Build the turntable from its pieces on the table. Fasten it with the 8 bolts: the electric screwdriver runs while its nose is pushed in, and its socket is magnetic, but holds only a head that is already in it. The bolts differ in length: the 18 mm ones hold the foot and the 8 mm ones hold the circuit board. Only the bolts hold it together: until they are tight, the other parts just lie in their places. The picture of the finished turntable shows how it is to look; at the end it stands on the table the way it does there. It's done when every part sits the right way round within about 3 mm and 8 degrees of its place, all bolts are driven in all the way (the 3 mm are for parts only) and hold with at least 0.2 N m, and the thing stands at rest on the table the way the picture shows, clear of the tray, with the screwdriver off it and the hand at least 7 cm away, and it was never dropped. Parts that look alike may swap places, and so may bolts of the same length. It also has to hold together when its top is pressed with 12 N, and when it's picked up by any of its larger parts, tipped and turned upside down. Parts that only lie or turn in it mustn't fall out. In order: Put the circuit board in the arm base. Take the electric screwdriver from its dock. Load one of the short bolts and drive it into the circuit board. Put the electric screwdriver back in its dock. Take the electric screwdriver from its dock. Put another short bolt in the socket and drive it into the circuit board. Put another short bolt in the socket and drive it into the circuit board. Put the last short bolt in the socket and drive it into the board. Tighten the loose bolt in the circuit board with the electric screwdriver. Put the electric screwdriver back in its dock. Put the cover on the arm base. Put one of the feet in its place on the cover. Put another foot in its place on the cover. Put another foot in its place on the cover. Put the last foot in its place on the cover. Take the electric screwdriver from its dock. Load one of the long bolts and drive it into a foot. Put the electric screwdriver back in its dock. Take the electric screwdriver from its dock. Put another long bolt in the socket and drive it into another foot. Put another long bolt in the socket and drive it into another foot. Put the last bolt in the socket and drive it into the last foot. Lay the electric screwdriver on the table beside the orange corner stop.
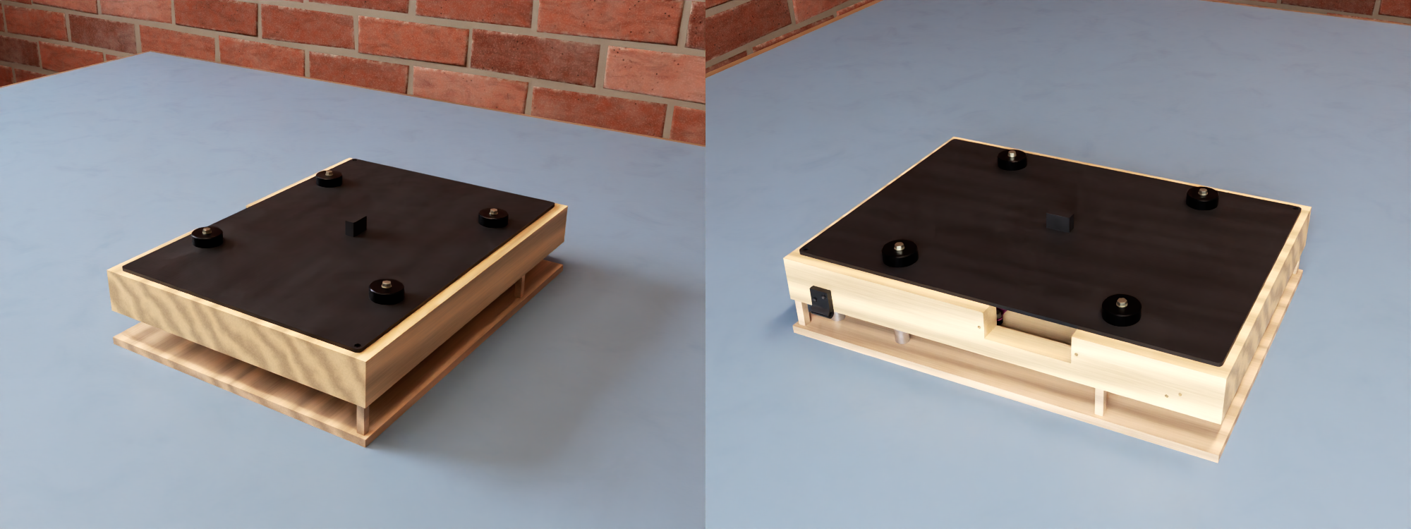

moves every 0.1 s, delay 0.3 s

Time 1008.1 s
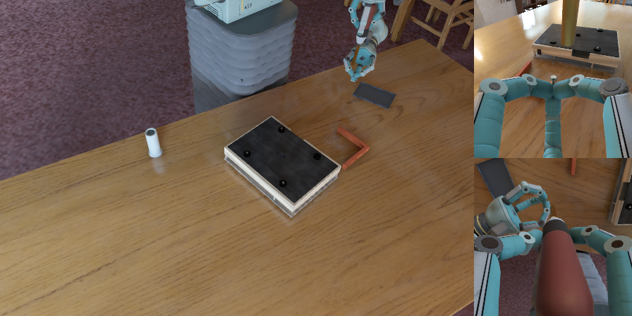C550 R603659517500600494402499480023t500480644i522515646m489505642e534606507 L606704514453521414419452533000t500508632i507496632m493496632e641684635

Rt498521488 Li495503497m505503497
Rt498521488 Lt500496498i494503496m505503496
Rt498521488 Lt500495497m506504495
Rt498521488 Lt500497498i496502497m504503497
Rt498521488
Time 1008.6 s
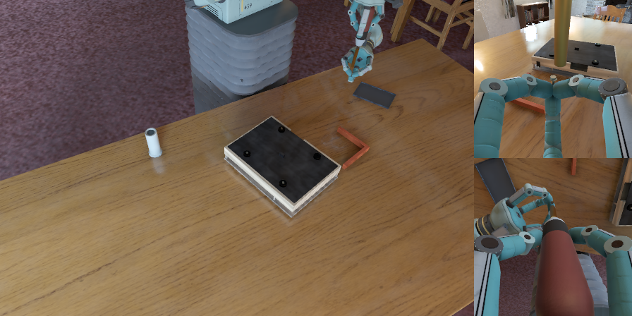C550 R603660517500600494402499480023t500480644i522515646m489505642e534607506 L604702513454512412421450535000t500508632i507496632m493496632e638690635

Rt498521488
Rt498521488
Rt498521488
Rt498521488
Rt498521488
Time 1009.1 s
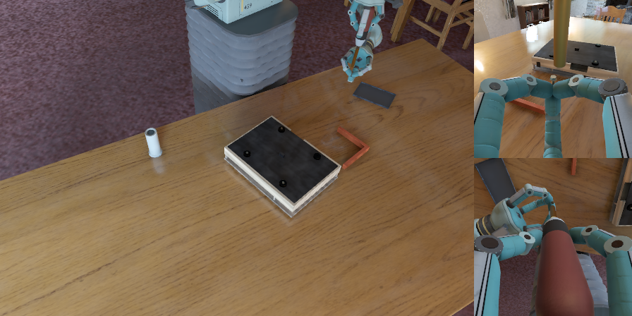C550 R603660517500600494402499480023t500480644i522515646m489505642e534607506 L604702513454511412421450535000t500508632i507496632m493496632e638690635

Rt498521488
Rt498521488
Rt498521488
Rt498521488
Rt498521488
Rt498521488
Rt498521488
Rt498521488
Rt498521488
Rt498521488
Rt498521488
Rt498521488
Rt498521488
Rt498521488
Rt498521488
R498498500t498521488
R500501499t498521488m521490486
R501504497t498521488
R501506497t498521488
R500506497499501499500t498521488
R499505499t498521488
R498504500t498521488
R498502501500500500500t498521488
Rt498521488
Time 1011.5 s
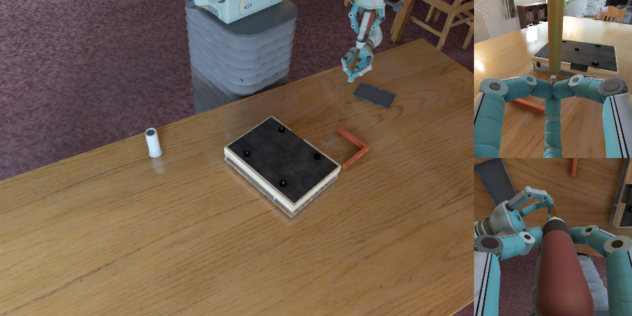C550 R604663516500600494402499480023t500480644i522515646m489505642e534608506 L604702513454512412421450535000t500508632i507496632m493496632e638690635

Rt498521488
Rt498521488
Rt498521488
Rt498521488i472477478
Rt498521488
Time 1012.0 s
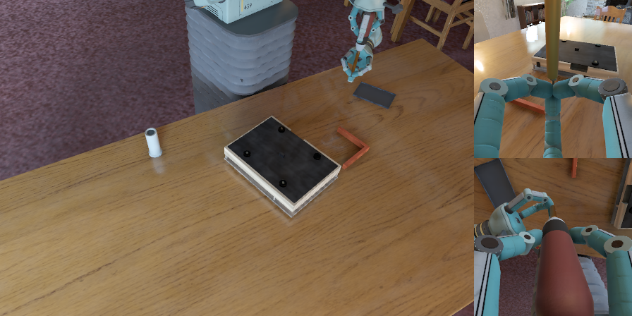C550 R604664516501600493402499481023t500480644i522515646m489505642e534609505 L604702513454512412421450535000t500508632i507496632m493496632e638690635

Rt498521488
Rt498521488
Rt498521488
Rt498521488
Rt498521488
Rt498521488
Rt498521488
Rt498521488
R497498500t498521488
Rt498521488
Rt498521488
Rt498521488
Rt498521488
Rt498521488
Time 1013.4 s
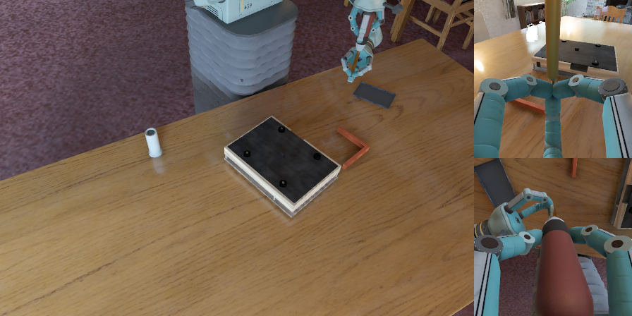C550 R604664516501600493402499481023t500480644i522515646m489505642e534609505 L604702513454512412421450535000t500508632i507496632m493496632e638690635

Rt498521488
Rt498521488
Rt498521488
Rt498521488
Rt498521488
Rt498521488
Rt498521488
Rt498521488
Rt498521488
Rt498521488
Rt498521488
Rt498521488
Rt498521488
Rt498521488
Rt498521488
Rt498521488
Rt498521488
Rt498521488
Rt498521488
Rt498521488
Rt498521488
Rt498521488
Rt498521488
Rt498521488
Rt498521488m521490485
Rt498521488
Rt498521488
R497499501t498521488
R497501501t498521488
Rt498521488
Rt498521488
Rt498521488
Rt498521488
R498496501t498521488
R498494500t498521488
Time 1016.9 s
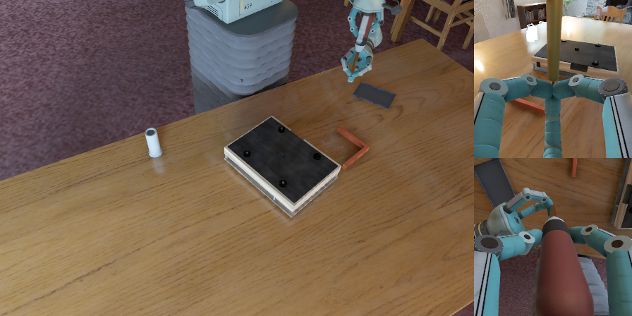C550 R603665516501600493402499481023t500480644i522514646m489505642e534610505 L604702513454512412421450535000t500508632i507496632m493496632e638690635

R498490500t498521488
R498487500t498521488
R497484500t498521488
R497482500t498521488
R497482500t498521488 Lt500496497i495503496m505503496
R498482500t498521488 Li494503496m506503496
R498503501t498521488 Lt500495497i493504495m507504495
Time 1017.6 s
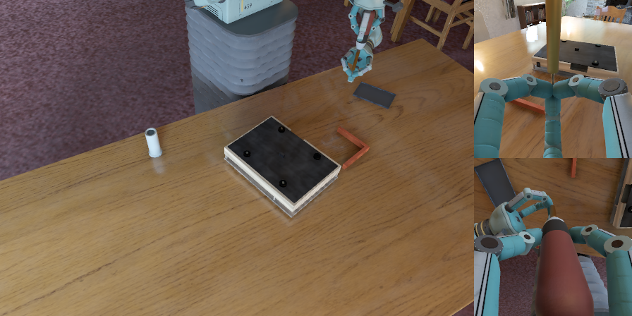C550 R603662516501600493402499481023t500480644i522514646m489505642e534608506 L604702513454512412421450535000t500508632i507496632m493496632e638690635

Rt498521488
Rt498521488
Rt498521488
Rt498521488 Lt500495497
R497496501t498521488
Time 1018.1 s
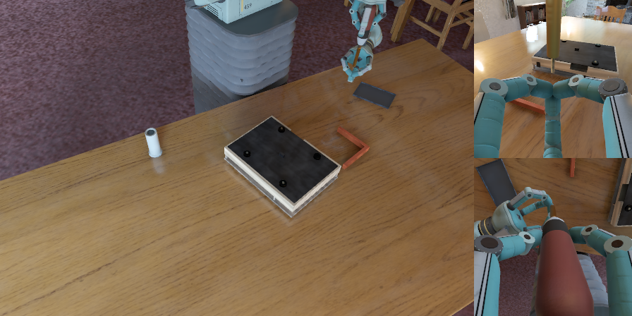C550 R603660516501600493402499481023t500480644i522514646m489505642e534607507 L604702513454511412421450535000t500508632i507496632m494496632e638690635

R497492501t498521488
R497488500t498521488 Lm506504495
R498486500t498521488
R498487500t498521488
R498491501t498521488
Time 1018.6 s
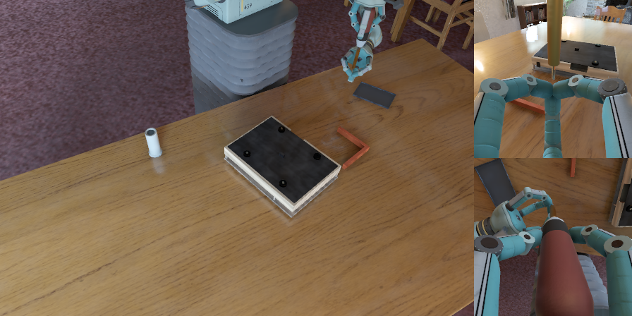C550 R603661516501600493402499481023t500480644i522514646m489505642e534607506 L604702513454511412421450535000t500507632i507496632m494496632e638690635

Rt498521488
Rt498521488
Rt498521488i471478478
Rt498521488
Rt498521488i471478479
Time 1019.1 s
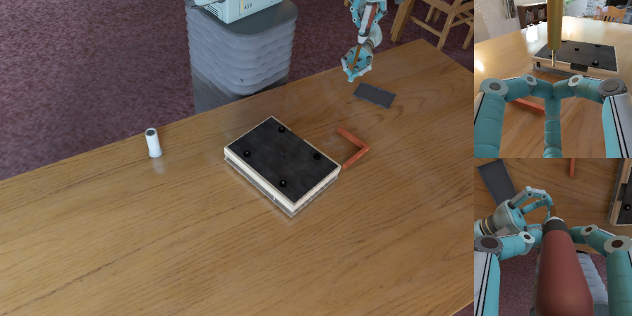C550 R603657516501600493402499481023t500480644i522515646m489505642e533605508 L604702513454512412421450535000t500507632i507496632m494496632e638690635

Rt498521488
Rt498521488
Rt498521488
Rt498521488
Rt498521488
Rt498521488
Rt498521488
Rt498521488
Rt498521488
Rt498521488
Rt498521488
Rt498521488
Rt498521488
Rt498521488
Rt498521488
Rt498521488
Rt498521488
R497496499t498521488 L500497502502500499500t500496497m505503496
R495493495500498500500t498521488 L502495505505500497500t500500498i498501497m501501498
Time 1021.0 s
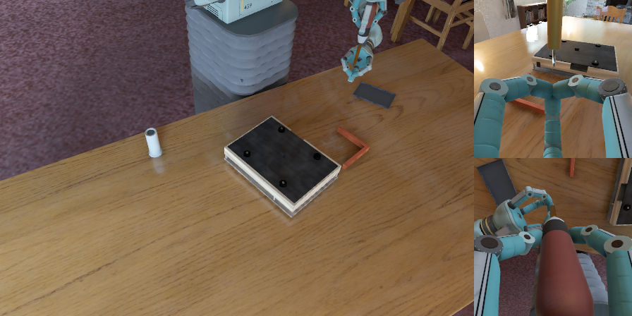C550 R603657516501600493402499481023t500480644i522515646m489505642e534605508 L604702513454512412421450535000t500507632i507496632m494496632e638690635

R491495488500496500500t498521488 L506492510509500495500t500507500i505497500m494497500
R486500479500494500500t498521488 L510490516513500493500t500516502i514492501m485492501
R481508470500491500500t498521488 L513487520516500491500t500508501i507496501m492496501
R478514462500489500500t498521488 L515485523519500490500t500511500i511494501m489493501
R476518458500487500500t498521488 L515484524521500489500
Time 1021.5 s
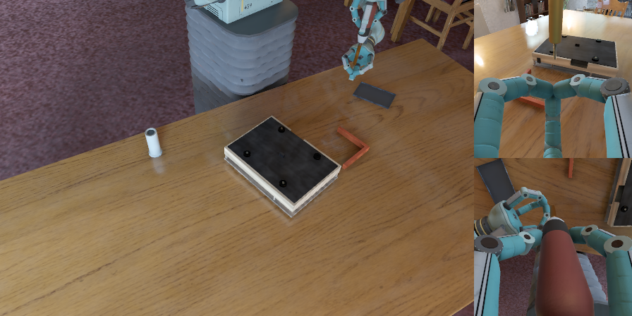C550 R602656514501600493402499478023t500480644i522515646m489505642e533604507 L605701515454518413419451532004t500511632i509495632m492495631e640685635

R475519456500487500500t498521488 L516484525522500488500
R474519456500486500500t498521488 L517485525522500488500m497499500
R474518455500486500500t498521488 L517485525522500488500
R474518454500486500500t498521488 L517485525522500488500
R475518454500486500500t498521488 L517485525522500488500
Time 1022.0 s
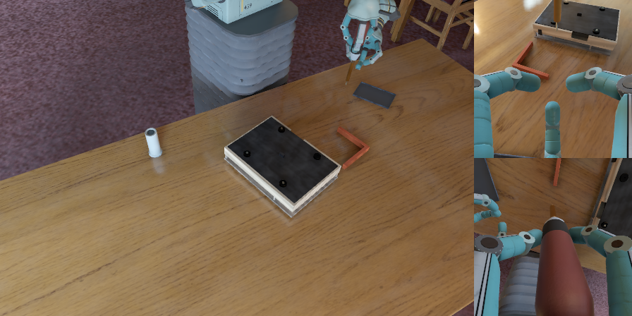C550 R594663498501600494407499463023t500480644i522515646m489505642e524607496 L612697524459546422413456520033t500525632i521488633m479487633e646662639

R475517454500486500500t498521488 L517485524522500488500
R476517455499486500500t498521488 L517484524522500489500
R476517456499486500500t498521488 L517484524522500489500e501470487
R475517456499486499500t498521488 L517484525522500489500
R474517457500487499500t498521488 L516485525522500488500
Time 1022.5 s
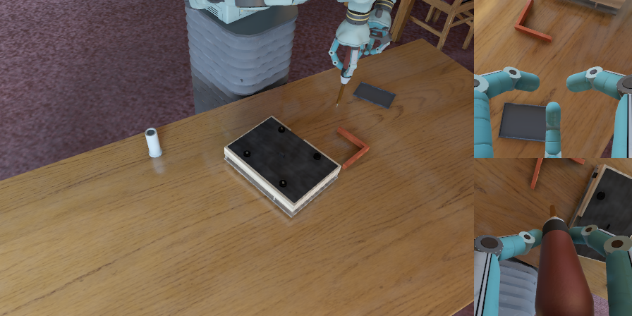C550 R584671479502600495416499445023t500480644i522515646m489505642e513612486 L620693534469573440406467508034t500525632i522488633m478488633e647649640

R474517457500487500500t498521488 L516487524522500488500
R476516460500488500500t498521488 L515487523522500488500
R479515462500488500500t498521488 L515488523522500489500
R481513467500489500500t498521488 L514488522520500489500
R483513470500491500500t498521488 L512488520518500490500
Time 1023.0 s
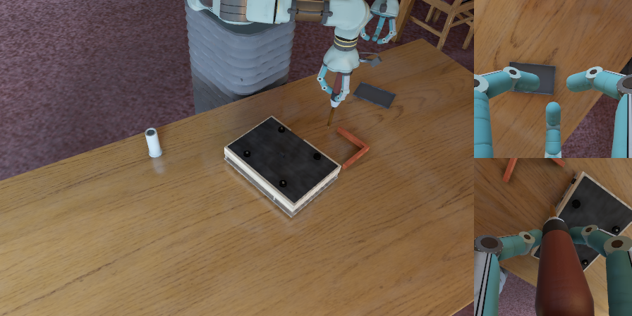C550 R575678461503600495428499431023t500480644i522515646m489505642e504617479 L628688545481592465402480500034t500525632i522488633m478488633e647638636

R486513477499493500500t498521488 L510489517516500491500
R491514485t498521488 L508490514514500493500
R494514492t498521488 L507493512511500494500
R497513498500499500500t498521488 L505494509508500496500
R498509500t498521488 L503496507505500497500
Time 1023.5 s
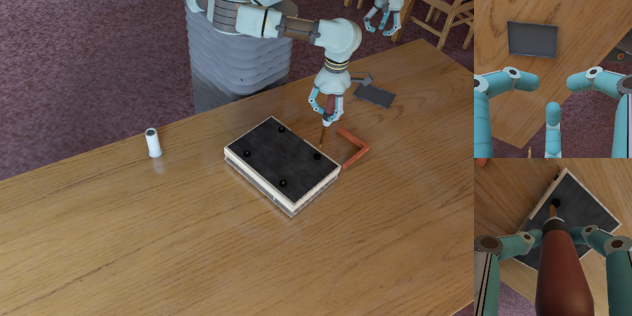C550 R569685448504600495438499422023t500480644i522515646m489505642e500622475 L634684554495599490400494497034t500525632i522488633m478488633e646628630

Rt498521488 L501497504
Rt498521488
Rt498521488
Rt498521488
Rt498521488
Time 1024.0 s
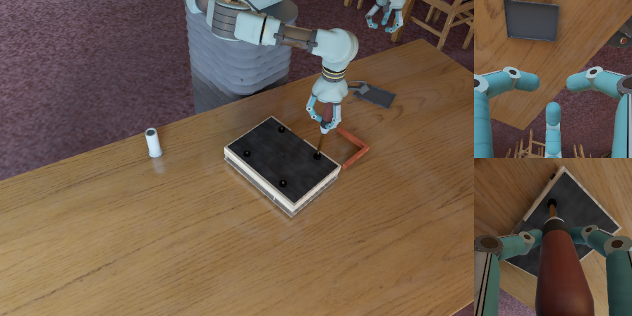C550 R568690447504600495439498421023t500480644i522515646m489505642e499625474 L636683557500600499400500497034t500525632i522488633m478488633e645624628

Rt498521488
Rt498521488
Rt498521488
Rt498521488
Rt498521488
Rt498521488
Rt498521488
Rt498521488
Rt498521488
Rt498521488
Rt498521488
Rt498521488
Rt498521488
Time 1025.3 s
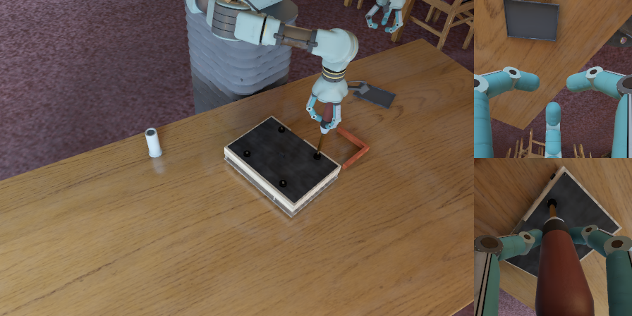C550 R568690447504600495439498421023t500480644i522515646m489505642e499625474 L636683557500600499400500497034t500525632i522488633m478488633e645624628

Rt498521488
Rt498521488
Rt498521488
Rt498521488
Rt498521488
Rt498521488
Rt498521488
Rt498521488
Rt498521488
Rt498521488
Rt498521488
Rt498521488
R498500501t498521488
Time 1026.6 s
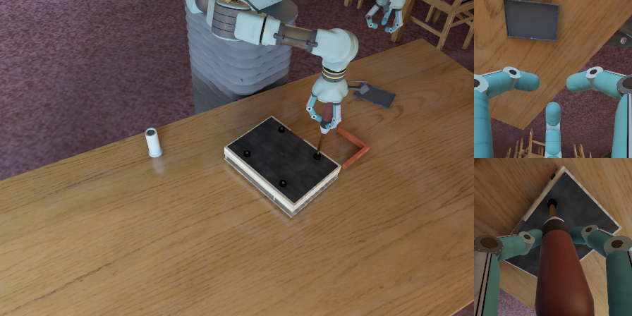C550 R568690447504600495439498421023t500480644i522515646m489505642e499625474 L636683557500600499400500497034t500525632i522488633m478488633e645624628

R498502501500500499500t498521488
R498503501t498521488
Rt498521488
Rt498521488
Rt498521488
Rt498521488
Rt498521488
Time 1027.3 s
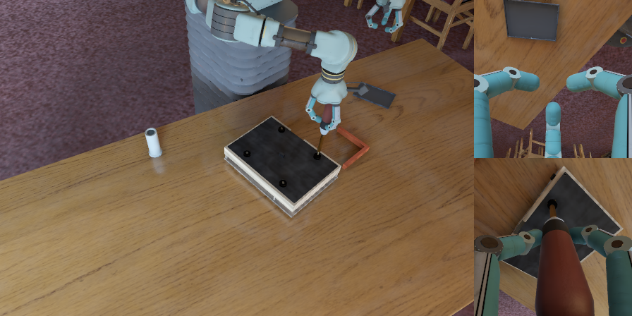C550 R568691447504600495439499421023t500480644i522515646m489505642e499626474 L636683557500600499400500497034t500525632i522488633m478488633e645624628

Rt498521488
Rt498521488
Rt498521488
Rt498521488
Rt498521488
Rt498521488
Rt498521488
Rt498521488
Rt498521488
Rt498521488
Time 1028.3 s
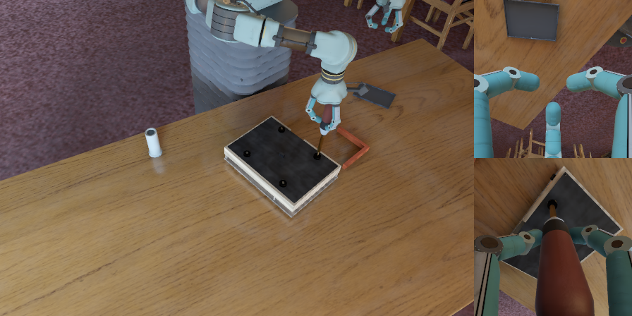C550 R568691447504600495439499421023t500480644i522515646m489505642e499626474 L636683557500600499400500497034t500525632i522488633m478488633e645624628

Rt498521488
Rt498521488
R498498500t498521488
Rt498521488
Rt498521488
Rt498521488
Rt498521488
Rt498521488
Rt498521488
Rt498521488i471477478
Rt498521488
Rt498521488
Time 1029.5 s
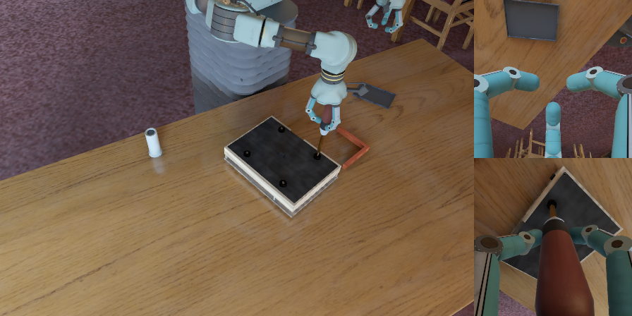C550 R568691447504600495439499421023t500480644i522515646m489505642e499626474 L636683557500600499400500497034t500525632i522488633m478488633e645624628

Rt498521488
Rt498521488
Rt498521488
Rt498521488
Rt498521488m520490486
Rt498521488
Rt498521488
R499499501t498521488
R498501502t498521488
R498502502t498521488
R498503502t498521488
R498498501t498521488
R498498500t498521488
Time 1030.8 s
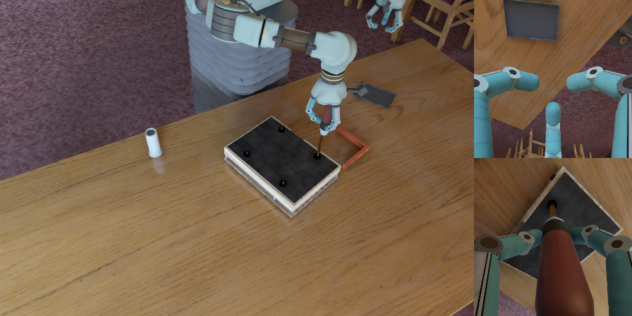C550 R568692447504600495439499421023t500480644i522515646m489505642e499627474 L636683557500600499400500497034t500525632i522488633m478488633e645624628

Rt498521488
Rt498521488
Rt498521488
Rt498521488m520491486
Rt498521488
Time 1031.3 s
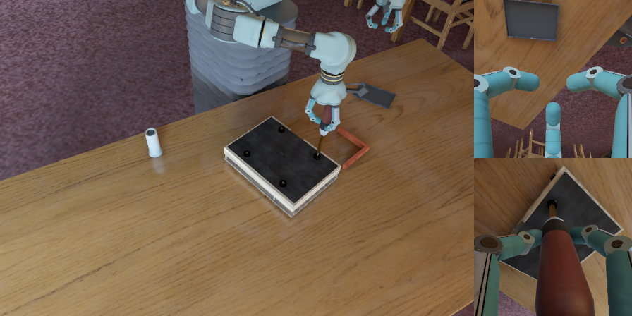C550 R568692447504600495439499421023t500480644i522515646m489505642e499627474 L636683557500600499400500497034t500525632i522488633m478488633e645624627

Rt498521488
Rt498521488
Rt498521488
Rt498521488
Rt498521488
Rt498521488
Rt498521488
Rt498521488
Rt498521488
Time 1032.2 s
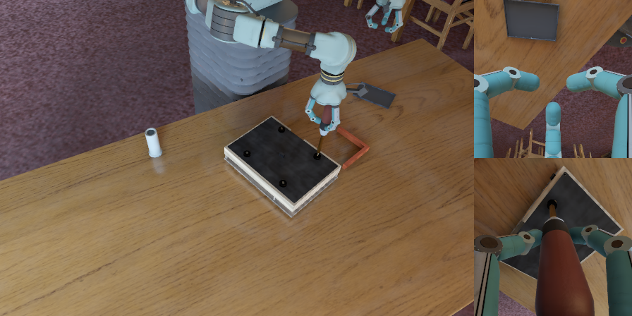C550 R568692447504600495439499421023t500480644i522515646m489505642e499627474 L636683557500600499400500497034t500525632i522488633m478488633e645624628

Rt498521488
Rt498521488
Rt498521488
Rt498521488
Rt498521488
Rt498521488
Rt498521488
Rt498521488
Rt498521488
Rt498521488
Rt498521488
Rt498521489
Rt498521489
Rt498521488
Rt498521488
Rt498521488
Rt498521489
R498498500t498521489
R498497500t498521488
R498495500t498521488
Rt498521488
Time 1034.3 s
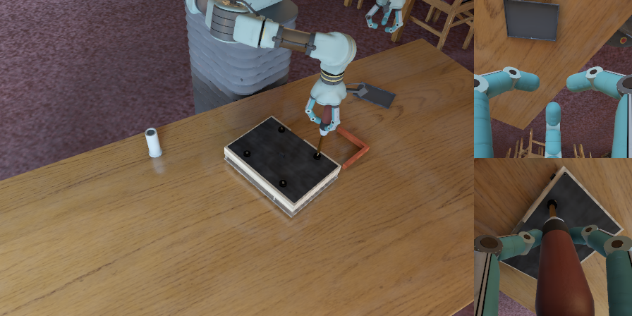C550 R568692447504600495439499421023t500480644i522515646m489505642e499627474 L636683557500600499400500497034t500525632i522488633m478488633e645624628

Rt498521489
R498497501t498521489
Rt498521489
Rt498521488
Rt498521488
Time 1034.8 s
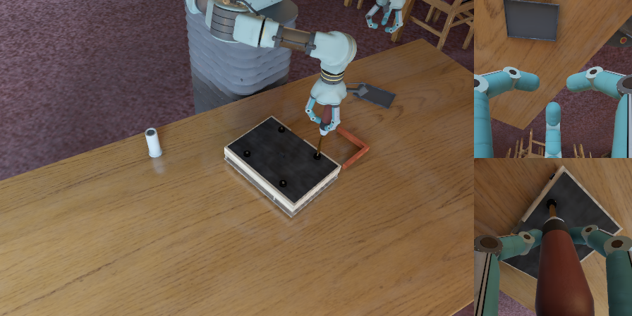C550 R567691446504600495439499421023t500480644i522515646m489505642e499626474 L636683557500600499400500497034t500525632i522488633m478488633e645624628

Rt498521488
Rt498521489i472476478
Rt498521489
Rt498521488
Rt498521488
Rt498521488i471477478
Rt498521488
Rt498521488
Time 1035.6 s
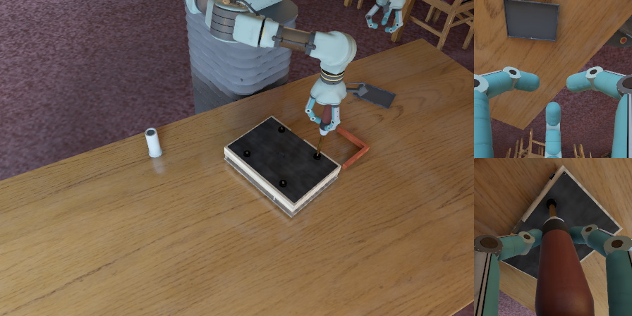C550 R567691446504600495439499421023t500479644i522514646m489505642e499626474 L636683557500600499400500497034t500525632i522488633m478488633e645624628

Rt498521488
Rt498521488
Rt498521489
Rt498521489
Rt498521488
Rt498521488
Rt498521488
R499498502t498521489
Rt498521489
Rt498521489
R499498501t498521489
Rt498521489
Rt498521488
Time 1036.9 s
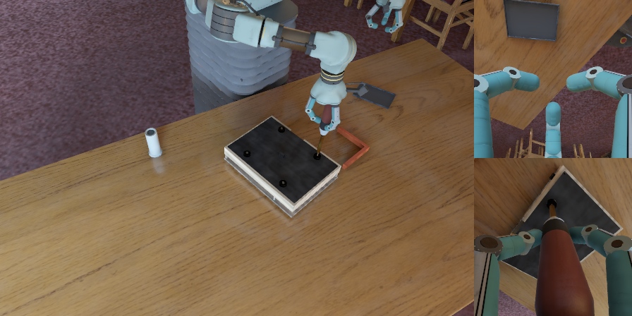C550 R567691447504600495439499421023t500479644i522514646m489505642e499626474 L636683557500600499400500497034t500525632i522488633m478488633e645624628

Rt498522488
Rt498522489
Rt498521489
Rt498521488
Rt498522488
Rt498522488
Rt498522488
Rt498522488
Rt498522488
Rt498522488
Rt498522488
Rt498522488
R498498501t498522488
R498499501t498522488
R497501501t498522488
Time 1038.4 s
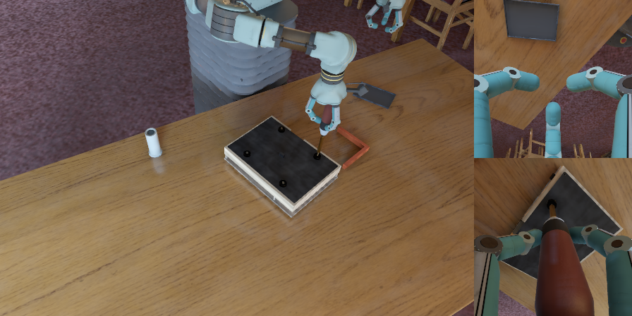C550 R568691447504600495439499421023t500479644i522514646m489505642e499626474 L636683557500600499400500497034t500525632i522488633m478488633e645624628

R498502502t498522488
R499502502t498522488
R500502502t498522488
R500502502t498522488
R499502502t498522488
R499502501t498522488
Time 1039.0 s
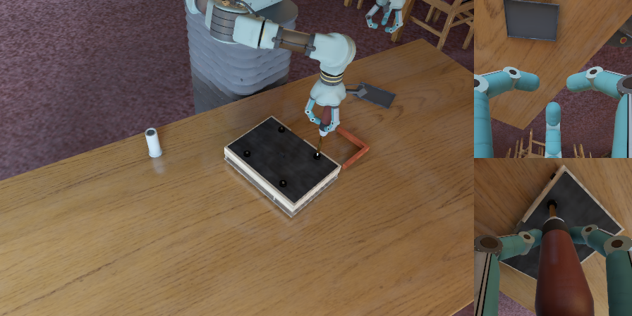C550 R567693447504600495439499421023t500479644i522514646m489505642e498627474 L636683557500600499400500497034t500525632i522488633m478488633e645624628

R498502501t498522488
Rt498522488
Rt498522488
Rt498522488
Rt498522489
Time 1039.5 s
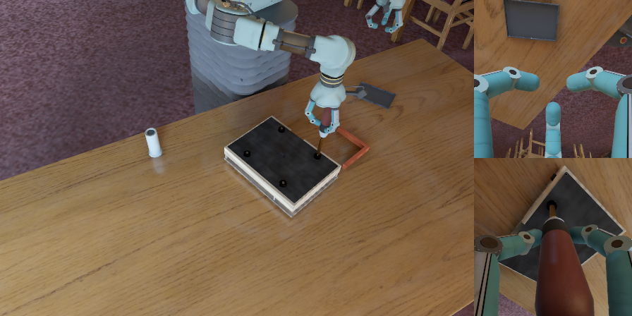C550 R568694447504600495439499421023t500479644i522514646m489505642e499628473 L636683557500600499400500497034t500525632i522488633m478488633e645624628

Rt498522489
Rt498522488
Rt498522488
Rt498522488
Rt498522488
Rt498522488
Rt498522488
Rt498522488
Rt498522488
Rt498522488m519491487
Rt498522488
Rt498522488
Rt498522488
Rt498522488
Rt498522488
Rt498522488
Rt498522488
Rt498522488
Rt498522488
Rt498522488
Rt498522488
Rt498522488
Rt498522488
Rt498522488
Rt498522488
Rt498522488
R499500501t498522488
R499503501t498522488
R499506501t498522488
R498508501t498522488
R498509501t498522488
R498510500t498521488
R498510500t498521488
R498511500t498521488
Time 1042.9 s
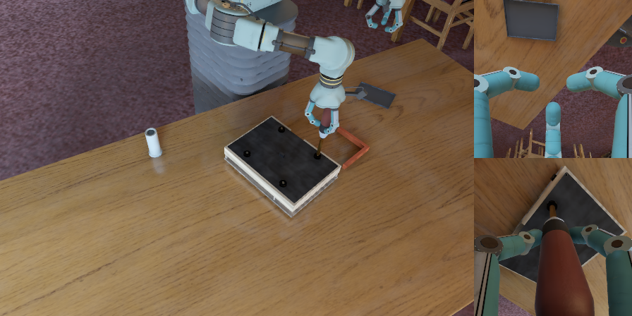C550 R568695447505600495439499421023t500480644i522514646m489505642e499629473 L636683557500600499400500497034t500525632i522488633m478488633e645624627

R498512500t498521489
Rt498521489
R498513500i468480479m520490485
hold
hold
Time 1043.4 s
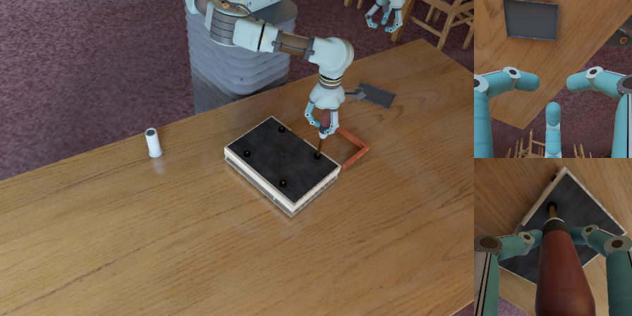C550 R568696447505600495439499421023t500480644i522515645m489505641e499630473 L636683557500600499400500497034t500525632i522488633m478488633e645624627

hold
R497513500
hold
R497513500
hold
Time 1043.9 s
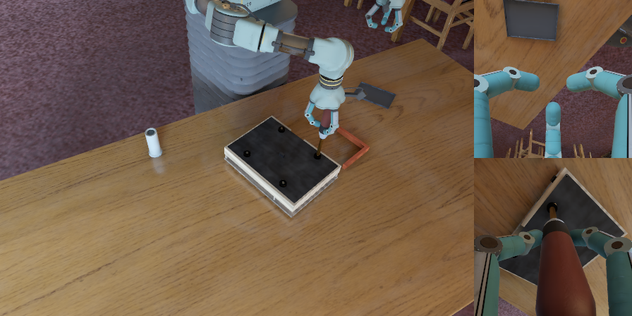C550 R568696447505600495439499421023t500480644i520516645m488504641e499630473 L636683557500600499400500497034t500525632i522488633m478488633e645624627

R497513500
hold
R497513500
hold
R497514500
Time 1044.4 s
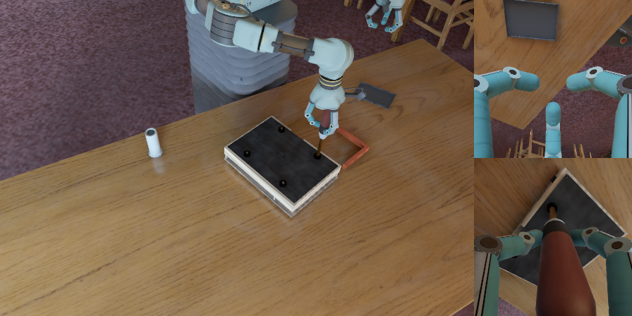C550 R568696447506600495439499421023t500480644i520516645m488504641e499630473 L636683557500600499400500497034t500525632i522488633m478488633e645624627

hold
R497513500
hold
hold
R497513500
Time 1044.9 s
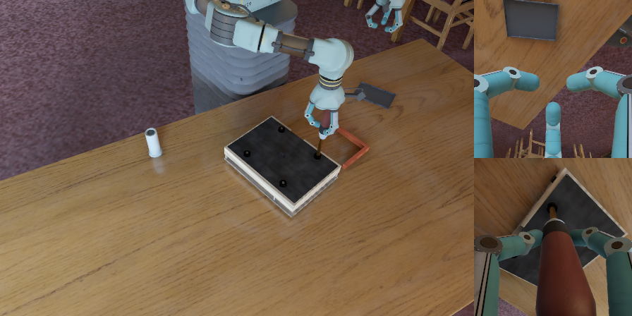C550 R568697447506600495439499421023t500480644i520517645m488504641e499630473 L636683557500600499400500497034t500525632i522488633m478488633e645624627

hold
hold
R497513500
hold
R497514500
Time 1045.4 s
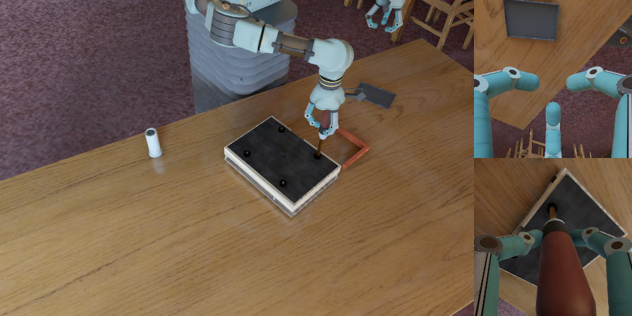C550 R568697447506600495439499421023t500480644i520517645m488504641e499630473 L636683557500600499400500497034t500525632i522488633m478488633e645624627

hold
R497513500
hold
R497513500
hold
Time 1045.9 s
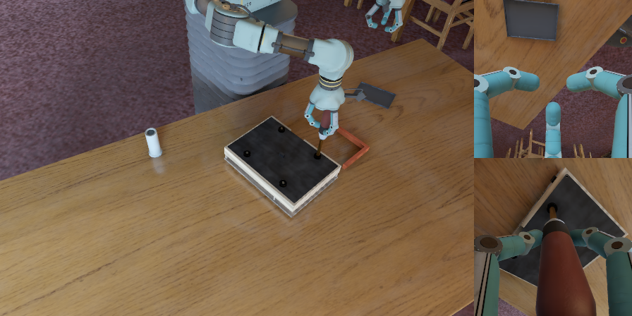C550 R568697447506600495439499421023t500480644i520517645m488504641e499630473 L636683557500600499400500497034t500525632i522488633m478488633e645624627

hold
R497514500
hold
R497513500
hold
